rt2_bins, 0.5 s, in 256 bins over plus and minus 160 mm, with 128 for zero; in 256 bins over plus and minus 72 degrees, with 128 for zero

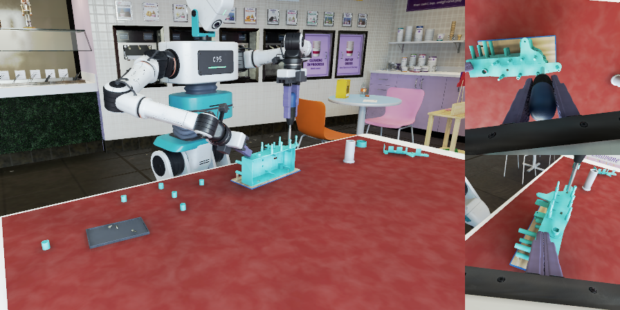R 451 -150 120, -12 84 -53, 99 14 0, 0. L 485 55 232, 1 0 -100, -1 100 0, 35. Base. Camera 1193 -997 462, -66 69 -30, 72 69 -1

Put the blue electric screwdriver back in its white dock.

0 128 128 131 128 128 128 246 128 128 130 128 128 128 205 128 128 128
